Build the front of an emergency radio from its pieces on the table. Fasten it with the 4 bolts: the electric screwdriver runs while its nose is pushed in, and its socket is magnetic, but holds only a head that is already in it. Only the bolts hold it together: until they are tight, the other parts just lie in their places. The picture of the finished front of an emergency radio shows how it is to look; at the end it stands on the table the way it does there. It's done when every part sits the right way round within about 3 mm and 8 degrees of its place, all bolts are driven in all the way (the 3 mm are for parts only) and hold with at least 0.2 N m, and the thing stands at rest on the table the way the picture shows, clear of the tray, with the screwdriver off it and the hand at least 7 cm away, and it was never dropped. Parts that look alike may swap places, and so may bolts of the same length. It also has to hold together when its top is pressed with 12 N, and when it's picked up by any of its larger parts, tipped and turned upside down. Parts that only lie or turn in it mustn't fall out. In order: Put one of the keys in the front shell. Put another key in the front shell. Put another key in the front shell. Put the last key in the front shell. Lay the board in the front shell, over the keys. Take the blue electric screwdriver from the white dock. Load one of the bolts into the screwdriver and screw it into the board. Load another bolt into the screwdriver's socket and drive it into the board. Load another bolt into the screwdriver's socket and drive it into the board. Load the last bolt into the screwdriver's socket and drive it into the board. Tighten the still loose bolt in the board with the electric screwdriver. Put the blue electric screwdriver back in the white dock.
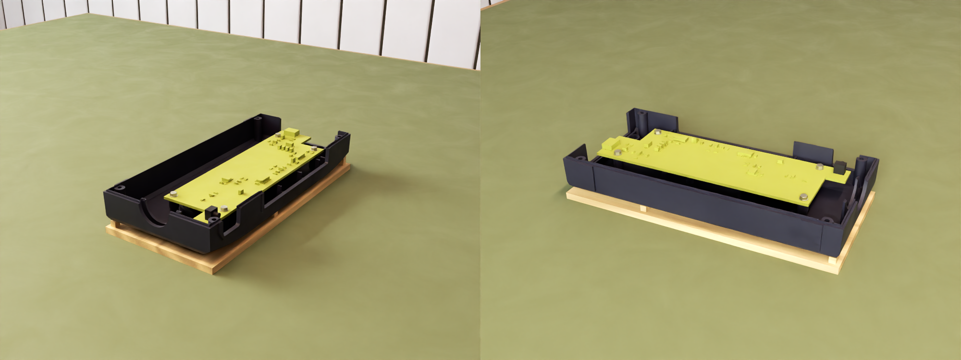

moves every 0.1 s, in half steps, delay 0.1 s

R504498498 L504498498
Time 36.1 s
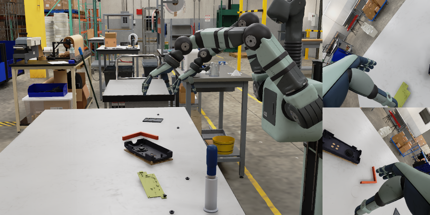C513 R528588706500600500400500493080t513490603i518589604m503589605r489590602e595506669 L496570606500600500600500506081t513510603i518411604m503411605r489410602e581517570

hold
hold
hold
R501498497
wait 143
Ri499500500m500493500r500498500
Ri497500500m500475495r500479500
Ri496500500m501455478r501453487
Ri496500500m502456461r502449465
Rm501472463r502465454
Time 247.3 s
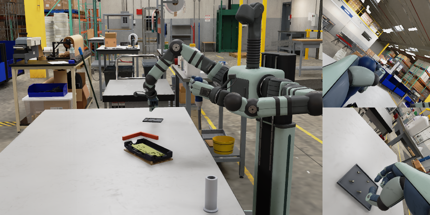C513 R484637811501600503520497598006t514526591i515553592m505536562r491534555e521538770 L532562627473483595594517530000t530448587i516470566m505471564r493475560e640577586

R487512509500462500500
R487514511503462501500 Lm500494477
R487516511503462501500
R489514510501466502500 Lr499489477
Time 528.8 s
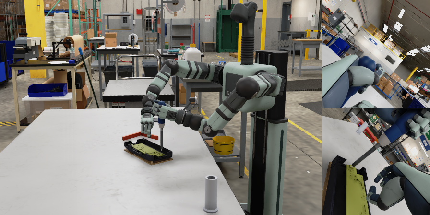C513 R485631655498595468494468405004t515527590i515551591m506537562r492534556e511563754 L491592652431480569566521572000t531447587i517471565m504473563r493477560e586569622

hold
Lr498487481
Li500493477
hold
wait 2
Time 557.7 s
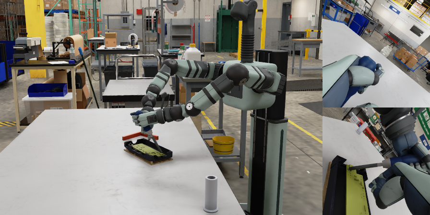C513 R485631655498595468494468405000t517537568i514540604m506537562r492534556e511563754 L469606651429516569567485573000t531447586i516471565m505473563r493477559e577556631

R503498519 L501492502
R501494538502500499500 L501490502
R500492560504500500500 L502488504
R501492580504500500500 L504488503
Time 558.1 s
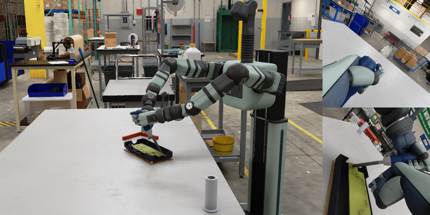C513 R485630660498595469494469405000t518537568i515539604m506537562r492534556e510561757 L469605651429516569567485573000t531447587i516471565m505473563r493477559e577556631

R502490590504500500500 L505482502498500501500
R501492598506500499500 L508480503499500503500
R499496603506500499500 L510480502500500504500
R499498603506500499500e503486579 L512478501500500504500
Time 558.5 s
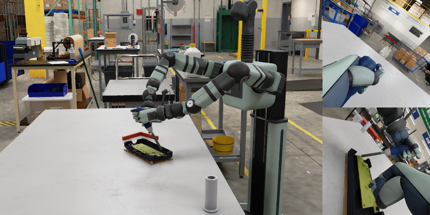C513 R485629680498596473494473404000t518537568i515539604m506537562r492534556e509554772 L469602651429514569568487573000t531447587i516471565m505473563r493477559e578554631

R497498604508500498500 L516474501499500507500
R499500603508500498500 L521474501499500512500
R501504602506500499500 L521474503499502512500
R502506604506500499500 L522474500500500513500
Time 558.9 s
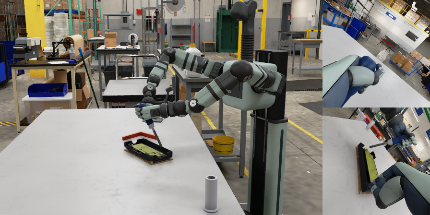C513 R484629702498597477494477403000t518537568i515539604m506537562r492534556e511550789 L473597651428509569568491573000t531447587i516471565m505473563r493477559e581553629

R501504602506500499500 L524474504501500515500
R501504602506498499500e525502570 L528474502499500516500
R499504598506498499500 L530474501499500516500
R497504599509500500500 L530474501499500516500
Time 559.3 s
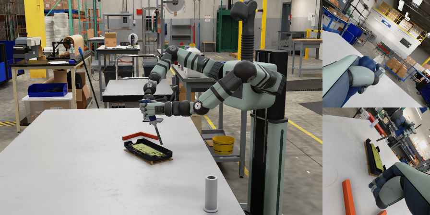C513 R484631725499598481494481402000t518537568i515539604m506537562r492534556e516549806 L477591651427501569569499573000t531447587i516471565m505473563r493477559e584553627

R500504600509500500500 L530476501500500518500t497489493
R503506601506500499500 L528476502500502518500
R502508604506500499500 L527474500499502516500
R499508603506500499500e537514553 L527476500499500516500
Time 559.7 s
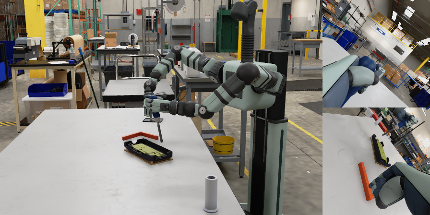C513 R484632747499599486494486401000t518537568i515539604m506537562r492534556e524550820 L483586652428492569569508572000t531447587i516471565m505473563r493477559e586555624

R501506602509500500500 L525480501501500515500m500491482
R500508600509500500500 L522482500500500513500
R500510600508500498500 L521480501499500512500i501493477
R499512603506500499500 L518482500498500510500
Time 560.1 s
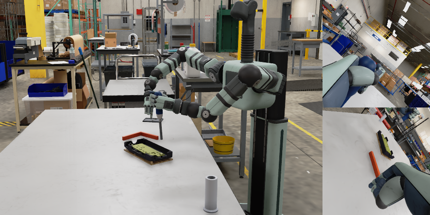C513 R484634768500600491494491401000t518537568i515539604m506537562r492534556e533553831 L488582652429484569567516573000t531447587i516471565m505473563r493477559e588557622

R500512600507500501500 L513488498499500507500
R499514598509500500500 L511492499500502504500
R500516600508500498500e504474494 L511492499500502504500
R501516598506500499500e497468484 L508492498500500504500
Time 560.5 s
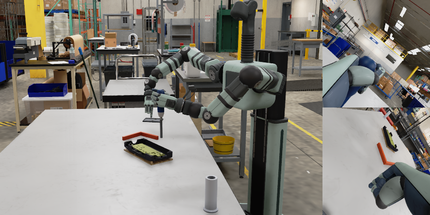C513 R483638790500600495494495400000t518537568i515539604m506537562r492534556e538553836 L490579652430481569567519572000t531447587i517471565m505473563r493477559e588558622

R505516591507500501500e492478484 Lt497489492
R505514573
R504508549504500500500e492498493
R504504527
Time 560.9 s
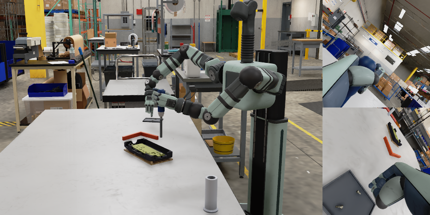C513 R483641808500600499494499400000t518537568i515539604m506537562r492534556e538548834 L490579651431480569566520572000t531446586i517471565m505473563r493477559e589558622

R503500510
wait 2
Lt498490494
Li500493477
hold
R504500500
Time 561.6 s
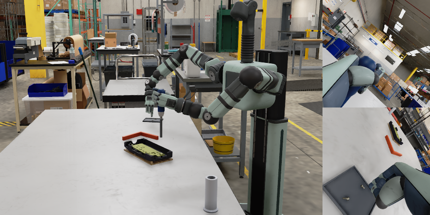C513 R483642810500600500494500400000t518537568i515539604m506537562r492534556e537548833 L490579651431480569566520572000t531446586i516471565m505473563r493477559e589558622

R504504500e490500494
R502508499
R500512500
R503516501
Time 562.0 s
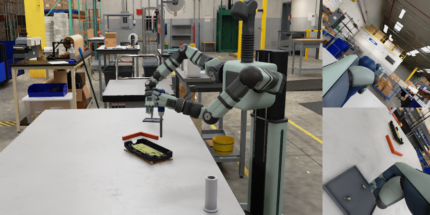C513 R483643810500600500494500400000t518537568i515539604m506537562r492534556e536548832 L490579651431480569566520572000t531447586i516471565m505473563r493477559e589558622

R503514501
R500510500 Lt497490494
R502506499
hold
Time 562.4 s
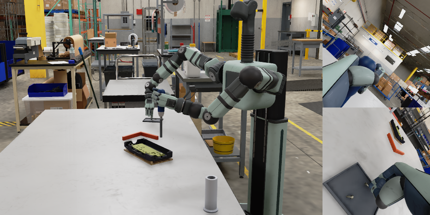C513 R483647811500600500494500400000t518537568i515539604m506537562r492534556e535551832 L490579652431480569566520572000t531447587i516471565m505473563r493477559e589558622

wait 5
R503498501
hold
hold
R502500499
hold
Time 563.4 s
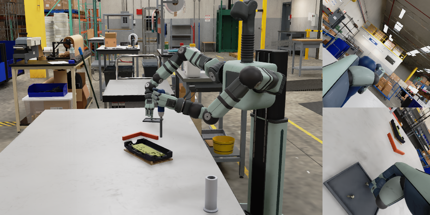C513 R483647811500600500494500400000t518537568i515539604m506537562r492534556e535551832 L490579651431480569566520572000t531447587i516471565m505473563r493477559e589558622

R504500500
R504500500
hold
R502500499
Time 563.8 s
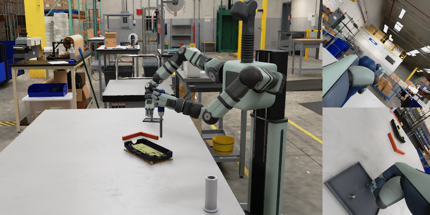C513 R483648811500600500494500400000t518537568i515539604m506537562r492534556e535551832 L490579651431480569566520572000t531447587i516471565m505473563r493477559e589558622

R502500499
Li501493477
R503500501
R503502501 Lm500491481
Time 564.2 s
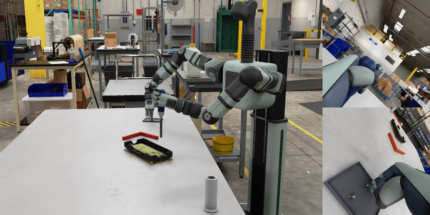C513 R483648811500600500494500400000t518537568i515539604m506537562r492534556e535552832 L490579651431480569566520572000t531447587i516471565m505473563r493477559e589558622

R504498500i500502501
hold
hold
R502498499 Lt498490493
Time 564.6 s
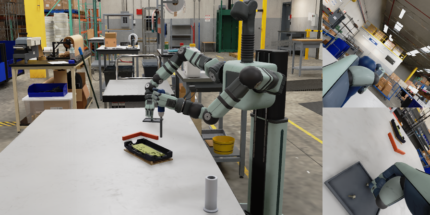C513 R483648811500600500494500400000t518537568i515540605m506537562r492534556e535552832 L490579651431480569566520572000t531447587i517471565m504473563r493477559e589558622

hold
hold
Ri499501500
hold
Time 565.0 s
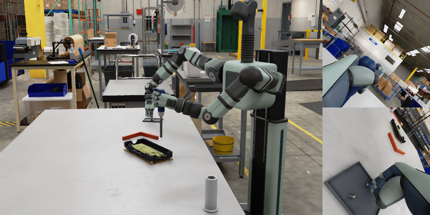C513 R483648811500600500494500400000t518537568i515540605m506537562r492534556e535552832 L490579651431480569566520572000t531446586i517471565m504473563r493477559e589558622

Ri499500500
Lt497490494
hold
Ri500501500 Li500493477
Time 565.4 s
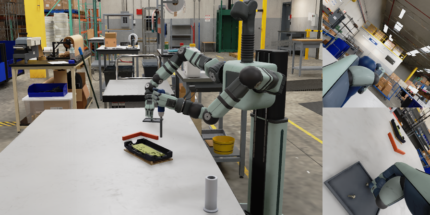C513 R483648811500600500494500400000t518537568i514540605m506537562r492534556e535552832 L490579651431480569566520572000t531446586i517471565m504473563r493477559e589558622

R503498501
R505496502
R509496500i499503501
R511496499i499501501
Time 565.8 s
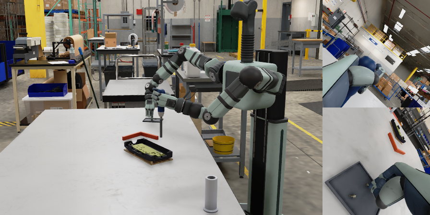C513 R483648811500600500494500400000t518537567i515539604m506537562r492534556e535552833 L490579651431480569566520572000t531447586i516471565m504473563r493477559e589558622

R513498500i500502501 Lm501490482
R512498503i500501500
R511498504i500501500
R511498504i500499500e498496496
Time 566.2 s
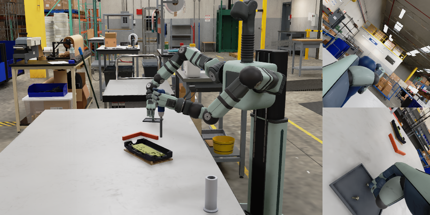C513 R485648811500600500494500400000t518537568i515541605m506537562r492534556e536551833 L490579651431480569566520572000t531447586i516471565m505473563r493477559e589558622

R512498505i500498500
R512496505e497492495
R512490505i500499500
R508480503i500501500e497482490
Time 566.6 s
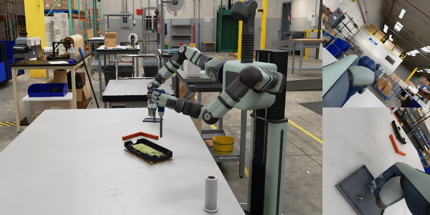C513 R487647813500600500494500400000t518537567i515539604m506537562r492534556e536549832 L490579651431480569566520572000t531447586i516471565m505473563r493477559e589558622

R504470500
R504468498e497478486
R504474498i500500501
R503484501i500499500 Lm500491481
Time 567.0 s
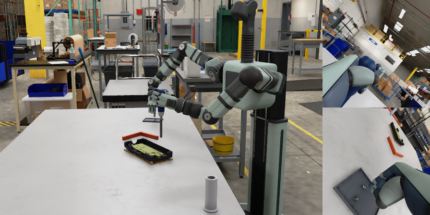C513 R487642813500600500494500400000t518537567i515540604m506537562r492534556e536544830 L490579651431480569566520572000t531447586i516471565m505473563r493477559e589558622

Ri500499500
R503498501i499500500
Ri500501500
hold
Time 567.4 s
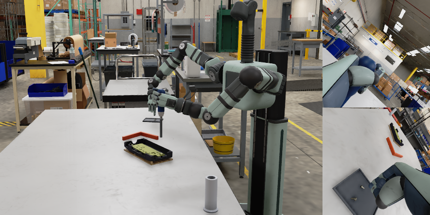C513 R487641813500600500494500400000t518537567i515540604m506537562r492534556e537543830 L490579652431480569566520572000t531447586i516471565m505473563r493477559e589558622

hold
Ri500499500
Ri500500501
Lr499486482
